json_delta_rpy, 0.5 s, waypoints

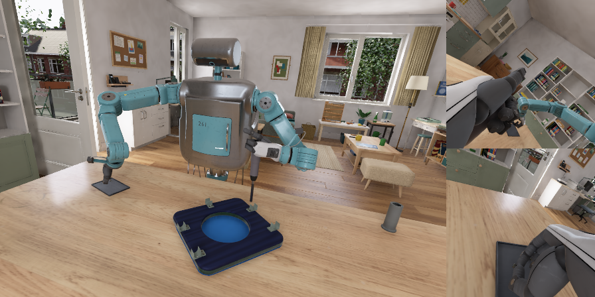R 430 -377 27, 14 -21 -97, -74 -67 4, 0, tips 18 38 106, 19 51 108, 7 43 67. L 352 207 290, -50 -86 6, -86 50 -4, 0, tips 64 -95 80, 22 -33 64, 5 -30 63. Base. Camera 1108 356 497, -91 -27 -30, -31 95 7

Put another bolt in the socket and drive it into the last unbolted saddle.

{"right": {"position": {"x": -14.9, "y": -0.9, "z": 33.6}, "rotation": {"roll": -3.4, "pitch": -3.2, "yaw": -9.1}, "thumb": {"thumb_x": -0.2, "thumb_y": 2.1, "thumb_z": -1.1}, "index": {"index_x": 0.0, "index_y": -1.3, "index_z": -0.8}, "middle": {"middle_x": 0.0, "middle_y": 0.0, "middle_z": 0.1}}, "left": {"position": {"x": 9.1, "y": -25.9, "z": 78.5}, "rotation": {"roll": 0.0, "pitch": -0.1, "yaw": 0.0}, "thumb": {"thumb_x": -1.1, "thumb_y": -0.4, "thumb_z": 0.1}, "index": {"index_x": -0.3, "index_y": -2.3, "index_z": -2.1}, "middle": {"middle_x": 0.0, "middle_y": -3.9, "middle_z": -4.9}}, "base": {"forward": -0.2, "left": 0.2, "turn_left": 0.0}}
